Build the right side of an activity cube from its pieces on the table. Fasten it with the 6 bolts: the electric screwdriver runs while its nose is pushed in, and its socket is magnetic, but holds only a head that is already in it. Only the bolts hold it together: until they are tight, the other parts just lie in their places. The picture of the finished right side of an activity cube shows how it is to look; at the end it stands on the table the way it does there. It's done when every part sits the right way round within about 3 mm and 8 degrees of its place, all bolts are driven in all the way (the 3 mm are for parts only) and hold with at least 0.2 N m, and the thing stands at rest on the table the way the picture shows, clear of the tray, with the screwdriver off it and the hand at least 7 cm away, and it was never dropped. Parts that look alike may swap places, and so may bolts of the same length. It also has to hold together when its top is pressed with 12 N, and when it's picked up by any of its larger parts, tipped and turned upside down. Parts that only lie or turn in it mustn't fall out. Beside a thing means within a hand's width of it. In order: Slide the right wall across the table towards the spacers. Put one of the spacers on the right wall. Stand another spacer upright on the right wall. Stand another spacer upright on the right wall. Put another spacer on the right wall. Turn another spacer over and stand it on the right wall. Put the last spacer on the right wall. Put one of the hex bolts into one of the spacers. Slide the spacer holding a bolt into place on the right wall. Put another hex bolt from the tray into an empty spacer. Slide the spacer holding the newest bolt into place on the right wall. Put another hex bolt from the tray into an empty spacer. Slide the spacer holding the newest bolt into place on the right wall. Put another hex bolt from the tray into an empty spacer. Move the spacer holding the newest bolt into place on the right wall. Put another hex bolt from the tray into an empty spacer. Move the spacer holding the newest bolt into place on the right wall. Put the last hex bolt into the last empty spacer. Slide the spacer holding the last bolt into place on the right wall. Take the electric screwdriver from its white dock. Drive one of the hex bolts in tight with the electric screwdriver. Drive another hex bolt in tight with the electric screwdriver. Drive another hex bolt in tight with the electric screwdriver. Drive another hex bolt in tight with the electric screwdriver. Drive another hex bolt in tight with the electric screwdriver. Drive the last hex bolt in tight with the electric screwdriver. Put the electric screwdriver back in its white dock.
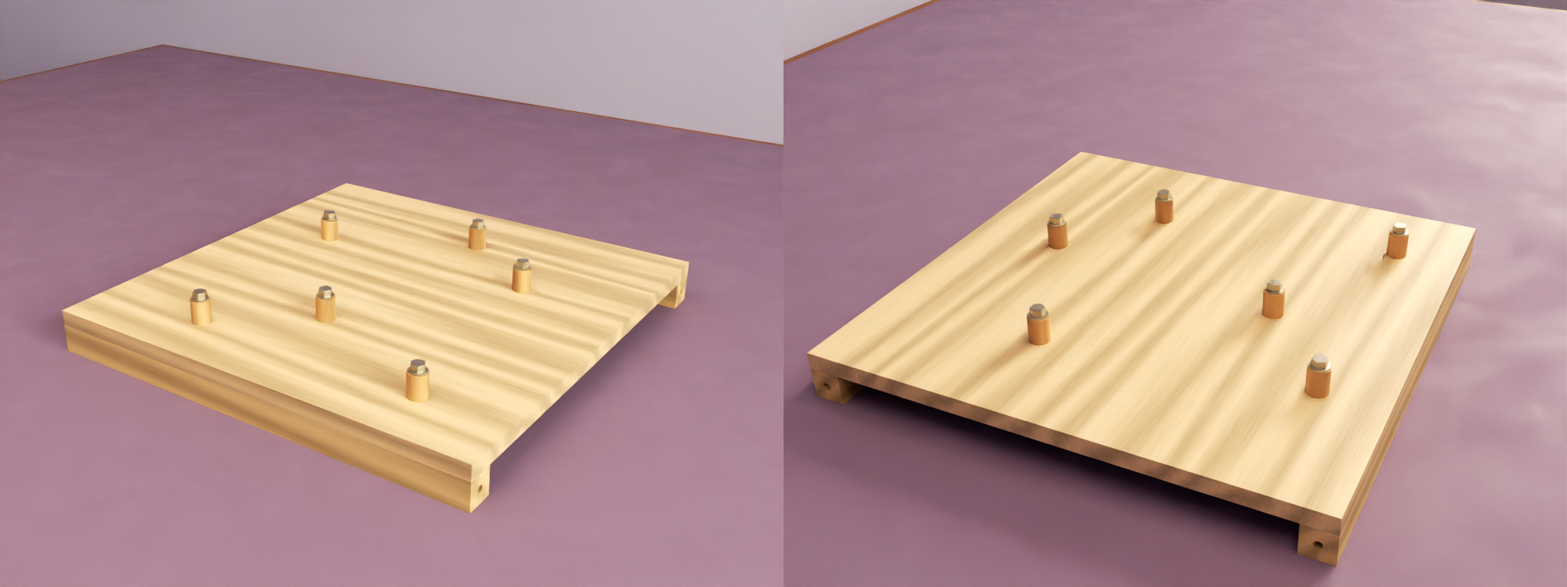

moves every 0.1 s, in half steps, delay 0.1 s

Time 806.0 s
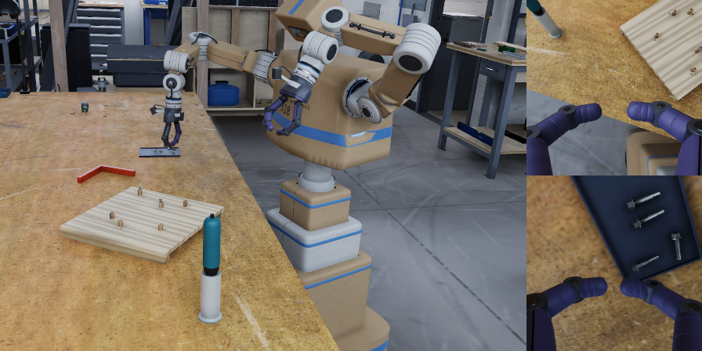C522 R425668737498600497535504594009t500486630i500512630e446583787 L512601573456585471444500583023t500520630i500481631e594548580

R494510582509510496500
R496514558
R498516536
R500512516
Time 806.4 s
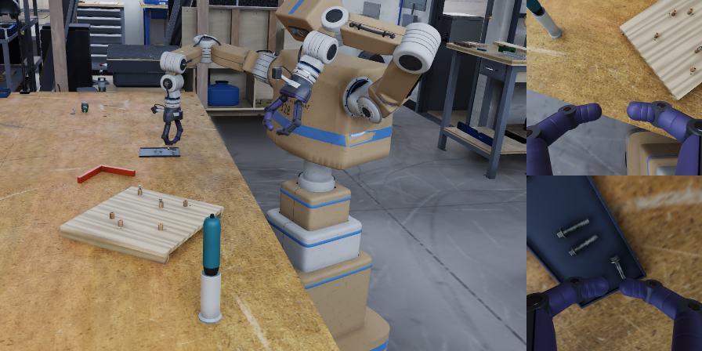C522 R423671751500600501539499592010t500486630i500513630e449586793 L512601573456585471444500583023t500520630i500481631e594548580

R501502505
hold
hold
hold
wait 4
